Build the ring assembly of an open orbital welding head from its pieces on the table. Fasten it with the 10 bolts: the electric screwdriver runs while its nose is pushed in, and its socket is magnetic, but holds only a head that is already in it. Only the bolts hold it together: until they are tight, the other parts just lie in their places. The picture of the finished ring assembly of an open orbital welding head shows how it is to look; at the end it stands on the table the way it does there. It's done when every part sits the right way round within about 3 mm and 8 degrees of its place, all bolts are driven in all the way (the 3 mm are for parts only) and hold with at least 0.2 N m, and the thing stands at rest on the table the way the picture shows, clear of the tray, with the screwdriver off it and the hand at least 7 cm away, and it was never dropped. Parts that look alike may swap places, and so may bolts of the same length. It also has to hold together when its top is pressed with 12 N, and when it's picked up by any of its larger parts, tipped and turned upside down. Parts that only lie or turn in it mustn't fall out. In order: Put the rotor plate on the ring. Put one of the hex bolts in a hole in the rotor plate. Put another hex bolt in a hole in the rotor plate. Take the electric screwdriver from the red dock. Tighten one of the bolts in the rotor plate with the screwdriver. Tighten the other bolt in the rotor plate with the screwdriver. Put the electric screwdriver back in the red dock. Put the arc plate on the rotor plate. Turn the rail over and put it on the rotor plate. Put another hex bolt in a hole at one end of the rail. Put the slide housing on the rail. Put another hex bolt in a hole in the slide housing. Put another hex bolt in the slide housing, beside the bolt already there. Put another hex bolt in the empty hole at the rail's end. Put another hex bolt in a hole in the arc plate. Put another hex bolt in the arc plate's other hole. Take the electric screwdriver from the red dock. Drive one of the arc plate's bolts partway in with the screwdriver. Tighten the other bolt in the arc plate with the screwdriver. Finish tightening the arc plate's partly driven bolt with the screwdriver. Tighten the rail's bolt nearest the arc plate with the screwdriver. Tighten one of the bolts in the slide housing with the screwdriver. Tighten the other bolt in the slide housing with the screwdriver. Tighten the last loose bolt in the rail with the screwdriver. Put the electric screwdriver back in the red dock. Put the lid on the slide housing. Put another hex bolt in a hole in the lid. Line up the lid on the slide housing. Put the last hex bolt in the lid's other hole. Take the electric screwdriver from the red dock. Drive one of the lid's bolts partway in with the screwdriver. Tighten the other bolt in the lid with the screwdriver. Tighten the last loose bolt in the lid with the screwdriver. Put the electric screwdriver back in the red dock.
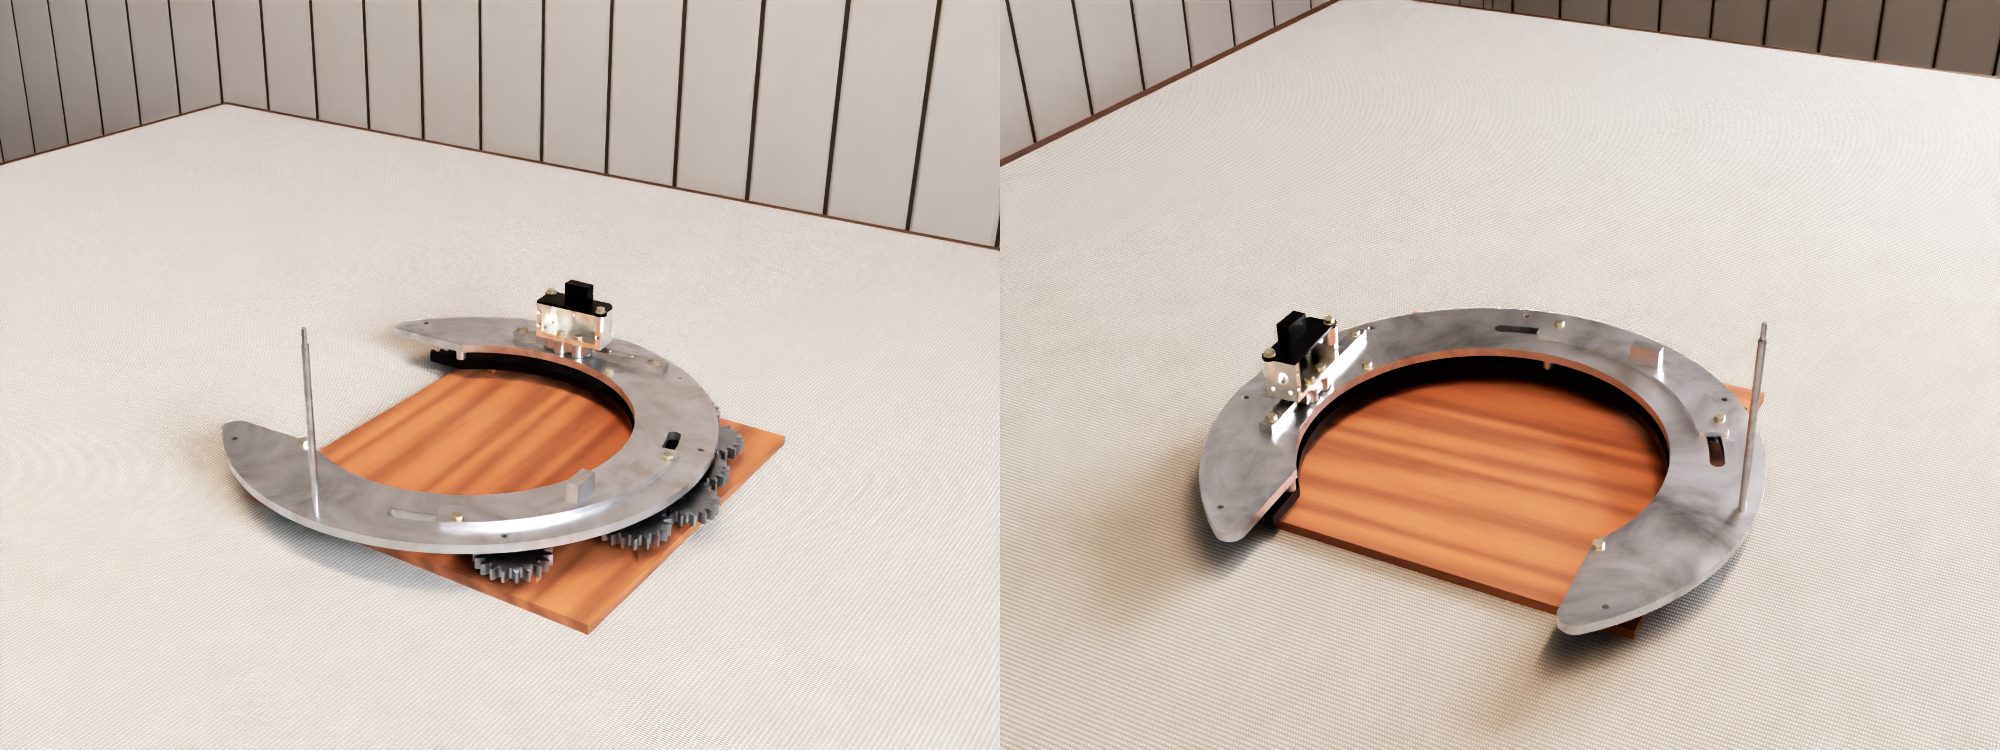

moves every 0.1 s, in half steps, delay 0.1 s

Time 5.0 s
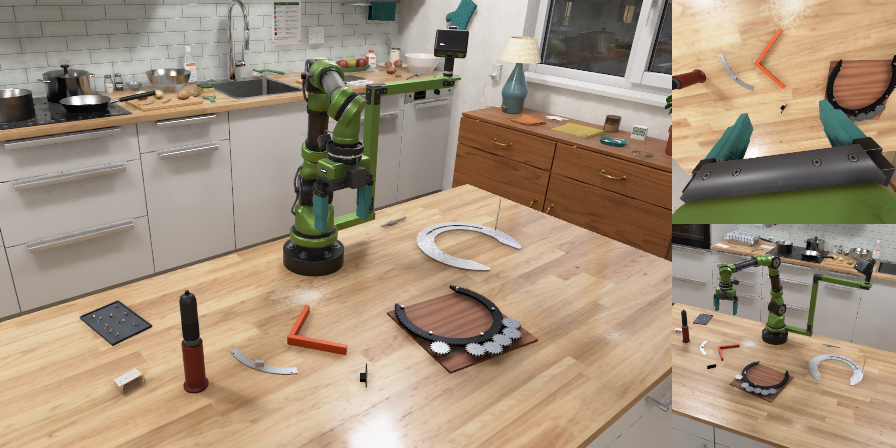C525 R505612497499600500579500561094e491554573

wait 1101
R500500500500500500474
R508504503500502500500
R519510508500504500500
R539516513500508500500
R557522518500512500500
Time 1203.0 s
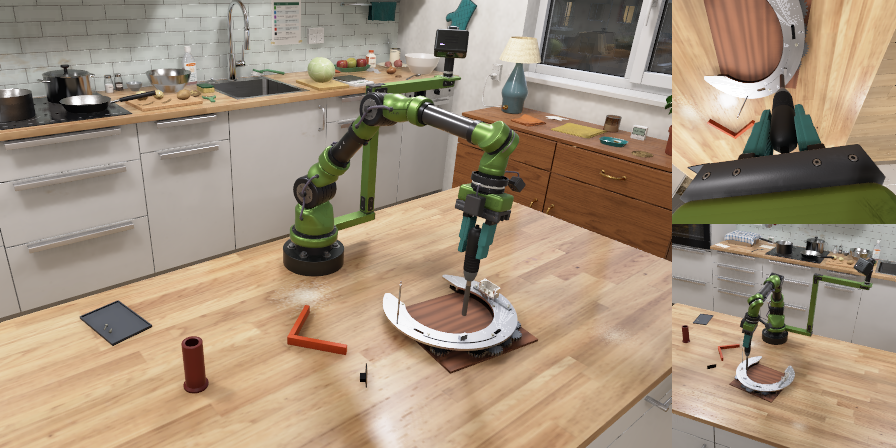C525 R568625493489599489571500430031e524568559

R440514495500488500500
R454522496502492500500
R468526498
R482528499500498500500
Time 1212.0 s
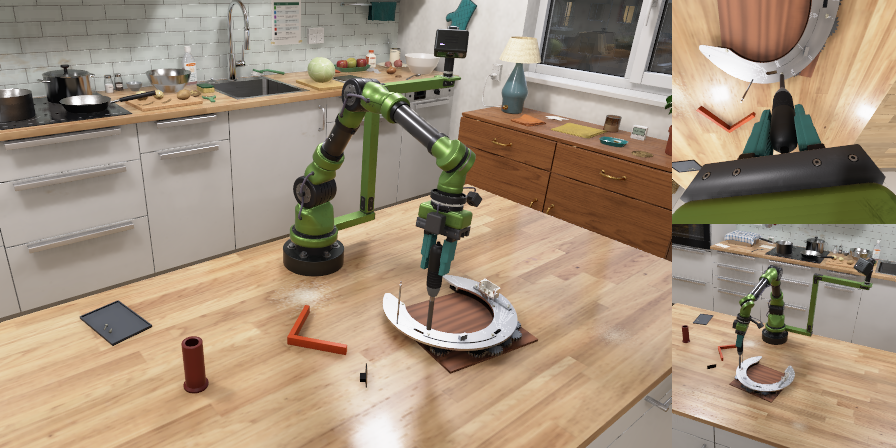C525 R552635493491599488578500437031e515562563

R500508500
R502506500
R502504500
R500504500
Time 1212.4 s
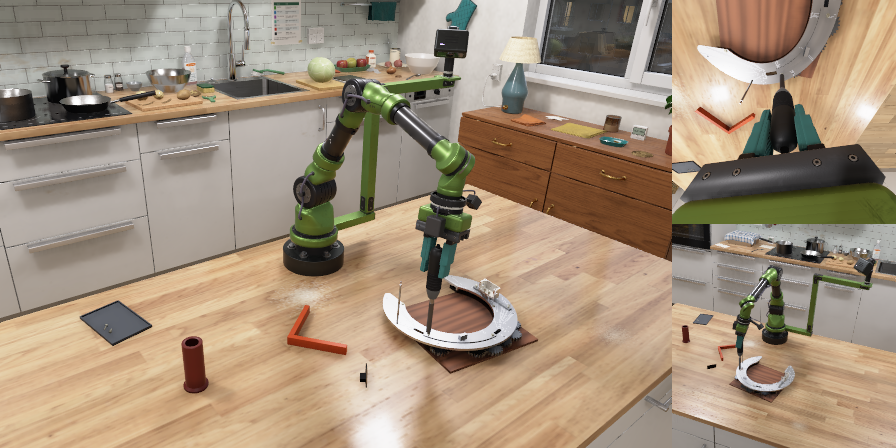C525 R552636493491599488578500437031e515563562

R500504500
R500504500
hold
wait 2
R502504500
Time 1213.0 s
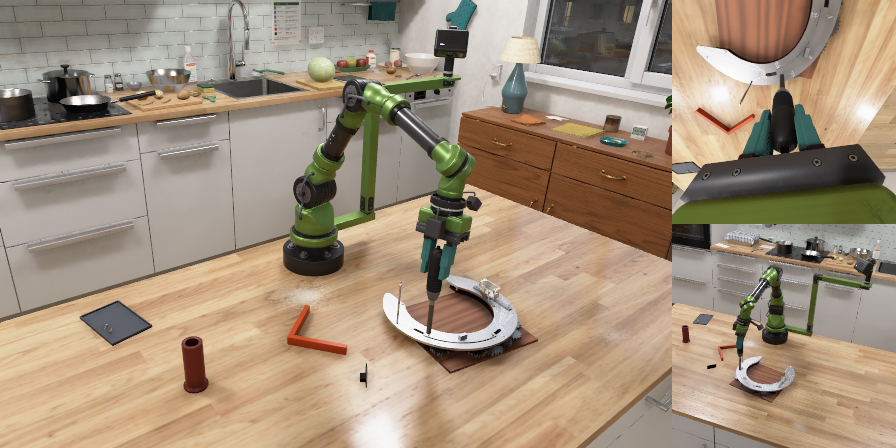C525 R553637493491599488578500437031e515563562

hold
R502504502
R502502502
hold
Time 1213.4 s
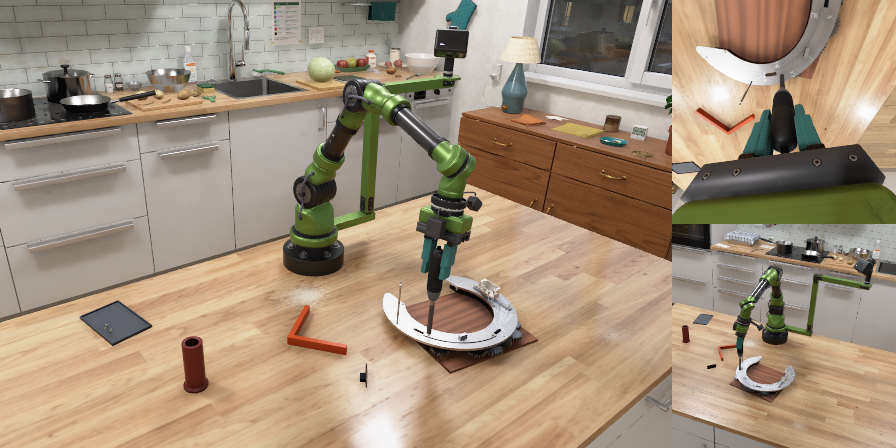C525 R553637493491599488578500437031e516563562

hold
hold
Re510502505
hold
R500502500
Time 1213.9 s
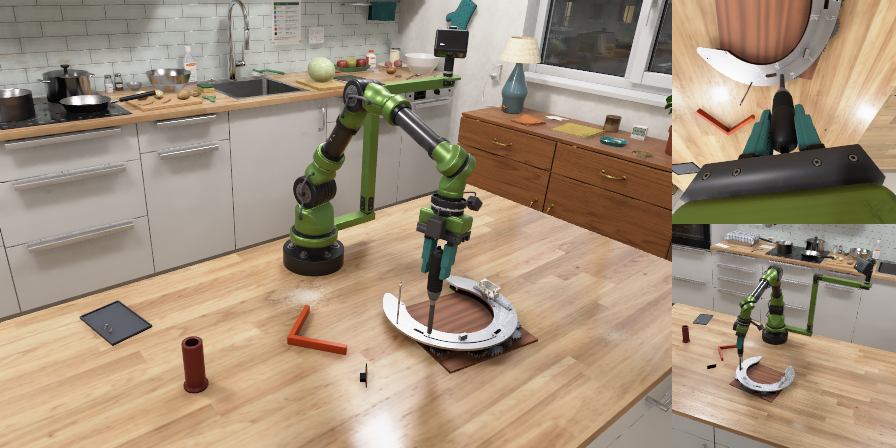C525 R553637493491599489578500437031e516563563

R500502500
hold
hold
R498502502
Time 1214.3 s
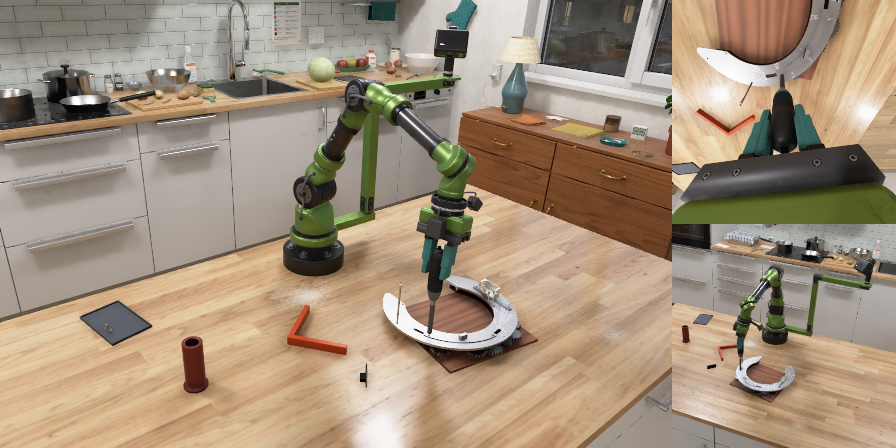C525 R553637493491599489578500437031e517563563

hold
R496502500
R496502498
R496502496
